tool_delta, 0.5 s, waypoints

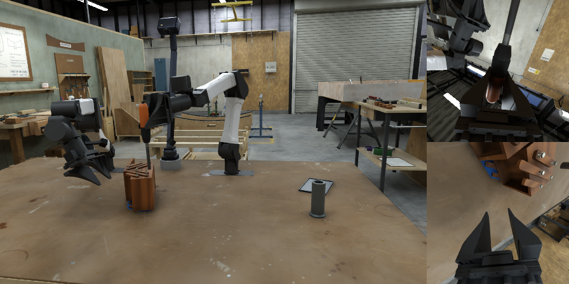R -359 305 906, 49 85 -18, 86 -51 -8, 40. L -222 144 937, -64 9 -76, 77 -2 -64, 29. Camera 419, -1 21 98, 100 3 0

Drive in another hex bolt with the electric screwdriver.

L492489499503498498490
